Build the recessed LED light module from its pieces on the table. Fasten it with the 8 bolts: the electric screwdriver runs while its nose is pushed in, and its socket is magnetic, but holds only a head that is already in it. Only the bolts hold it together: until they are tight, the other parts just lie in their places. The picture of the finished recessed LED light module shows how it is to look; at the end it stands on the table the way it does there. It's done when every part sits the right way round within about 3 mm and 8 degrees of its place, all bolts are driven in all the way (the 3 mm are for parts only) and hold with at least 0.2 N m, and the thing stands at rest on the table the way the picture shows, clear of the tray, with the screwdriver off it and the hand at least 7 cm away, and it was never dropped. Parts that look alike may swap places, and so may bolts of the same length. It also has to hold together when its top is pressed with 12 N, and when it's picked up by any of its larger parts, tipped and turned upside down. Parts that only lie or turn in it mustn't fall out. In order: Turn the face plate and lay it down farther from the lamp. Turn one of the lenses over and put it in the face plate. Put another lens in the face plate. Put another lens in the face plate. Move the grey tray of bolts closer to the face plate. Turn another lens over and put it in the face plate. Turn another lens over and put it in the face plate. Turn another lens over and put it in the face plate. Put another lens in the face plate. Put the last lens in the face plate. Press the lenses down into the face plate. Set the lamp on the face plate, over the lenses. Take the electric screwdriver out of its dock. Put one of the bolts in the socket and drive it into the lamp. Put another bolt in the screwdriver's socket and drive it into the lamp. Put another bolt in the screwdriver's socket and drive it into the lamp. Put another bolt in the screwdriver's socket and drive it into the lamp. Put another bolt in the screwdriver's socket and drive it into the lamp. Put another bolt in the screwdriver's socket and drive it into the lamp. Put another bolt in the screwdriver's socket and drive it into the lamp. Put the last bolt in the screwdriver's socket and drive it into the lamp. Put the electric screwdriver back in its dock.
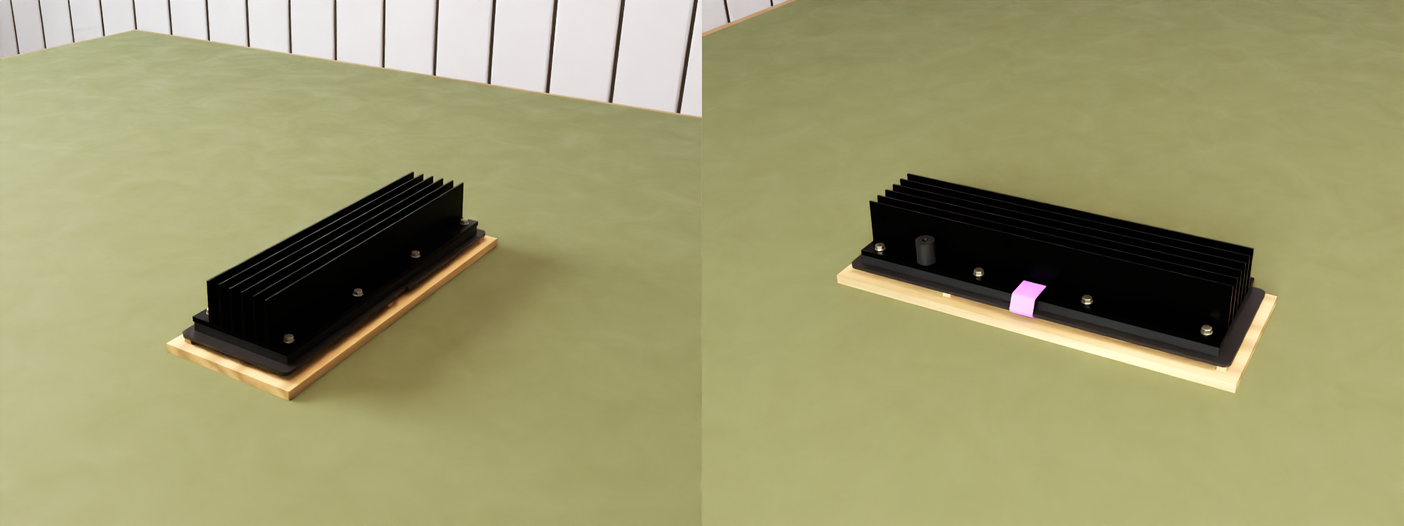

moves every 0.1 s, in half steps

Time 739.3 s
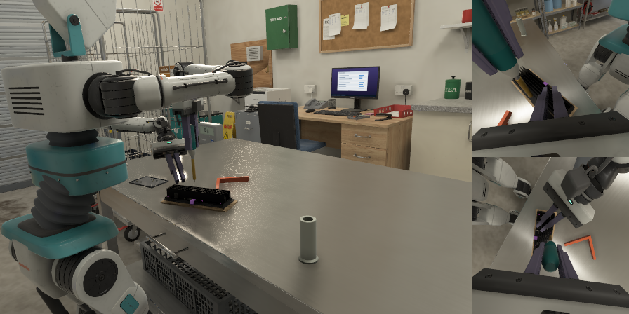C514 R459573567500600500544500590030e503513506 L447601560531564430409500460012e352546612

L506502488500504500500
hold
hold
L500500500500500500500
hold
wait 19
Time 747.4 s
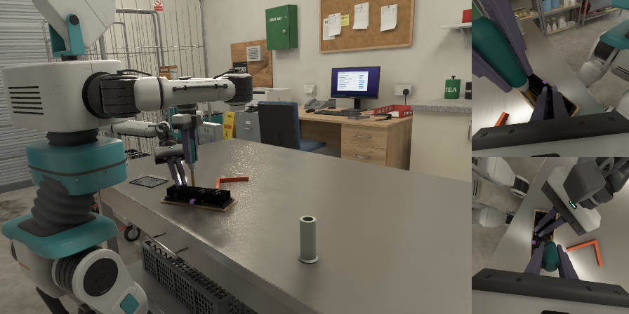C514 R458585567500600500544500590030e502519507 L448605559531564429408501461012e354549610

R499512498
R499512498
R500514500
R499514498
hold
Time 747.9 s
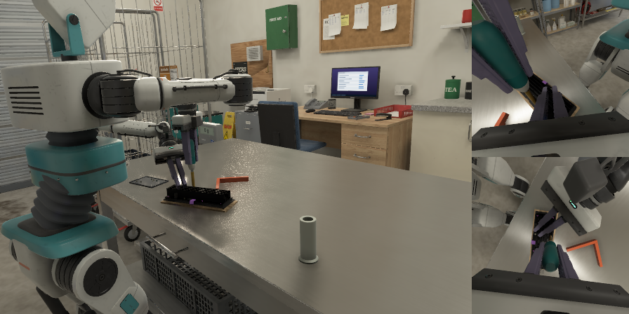C514 R458586567500600500544500590030e502519507 L448605559531564429408501461012e354549610

hold
hold
hold
hold
hold
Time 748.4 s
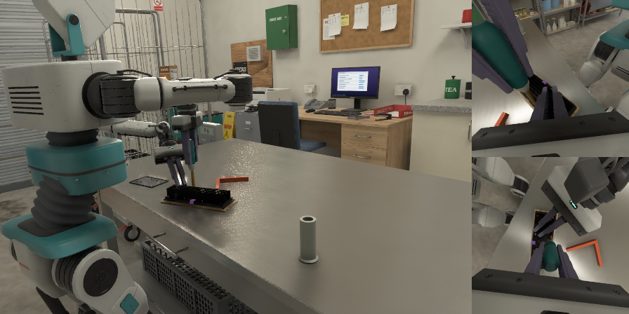C514 R458586567500600500544500590030e502519507 L448605559531564429408501461012e354549610

hold
hold
hold
hold
hold
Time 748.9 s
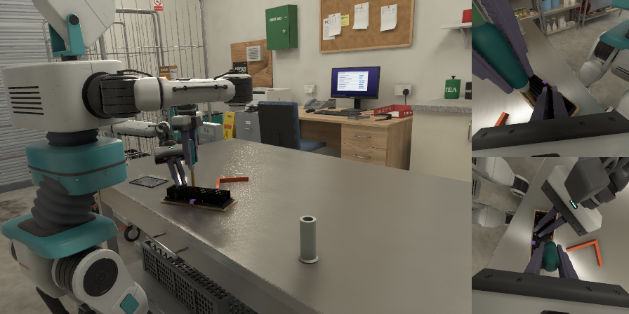C514 R458586567500600500544500590030e502519507 L448605559531564429408501461012e354549610

hold
hold
hold
hold
hold
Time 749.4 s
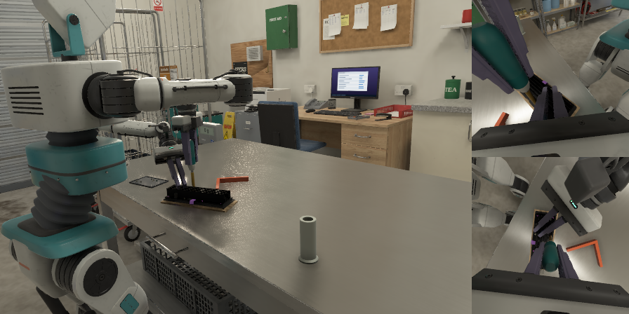C514 R458586567500600500544500590030e502519507 L448605559531564429408501461012e354549610

hold
hold
hold
hold
hold
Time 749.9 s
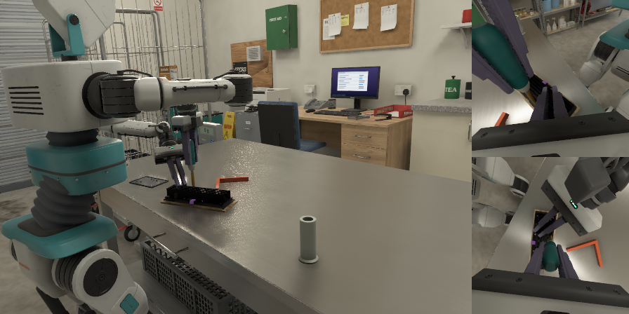C514 R458586567500600500544500590030e502519507 L448605559531564429408501461012e354549610

hold
hold
hold
hold
hold
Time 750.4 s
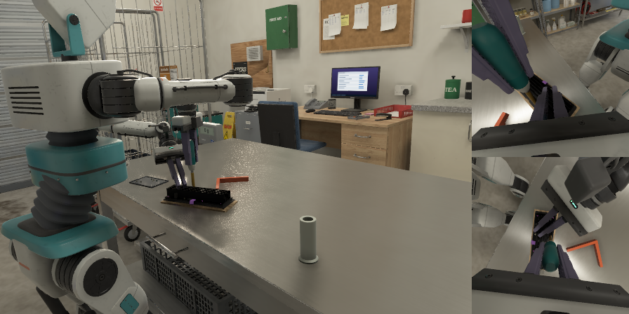C514 R458586567500600500544500590030e502519507 L448605559531564429408501461012e354549610

hold
hold
hold
hold
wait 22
R500502500
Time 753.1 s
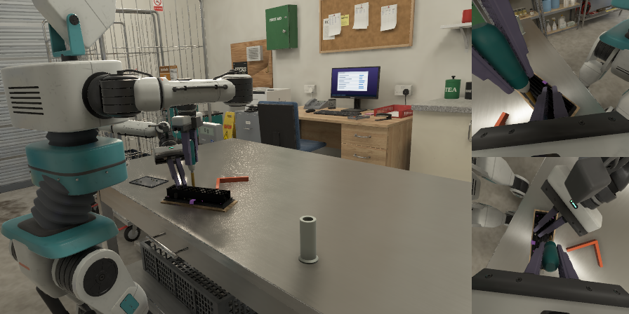C514 R458586567500600500544500590030e502519507 L448605559531564429408501461012e354549610

R500496500
R500488500
R500478500
R500458503
R500452507499506498500
